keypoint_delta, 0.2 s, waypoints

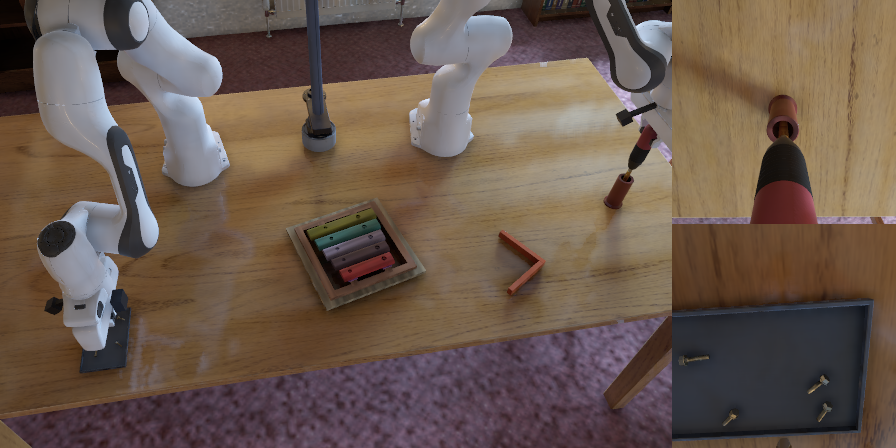R -490 1080 636, 4 100 0, -9 0 100, 2. L 743 899 1025, 0 100 1, -16 -1 99, 35. Camera 1137, 0 77 64, 100 0 0

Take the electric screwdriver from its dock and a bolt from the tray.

R511491508520499510528497501 L500458499502500490498500510
